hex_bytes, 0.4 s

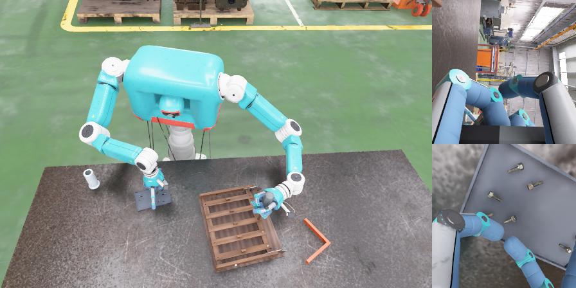R -210 1078 656, 8 100 0, -100 8 0, 6, tips 0 -10 111, 96 0 109, 0 10 111, -96 0 108. L 177 922 478, -81 0 -58, 44 -65 -62, 0, tips 0 3 115, 6 0 78, 0 -11 77, -8 0 77. Base. Camera 1105, 3 76 65, 100 -4 0

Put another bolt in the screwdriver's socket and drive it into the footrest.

800800800800800800F468008008008008008008008008008008008008C18BF8098007FD637F7B80080C800806800800800800800800800800800800800
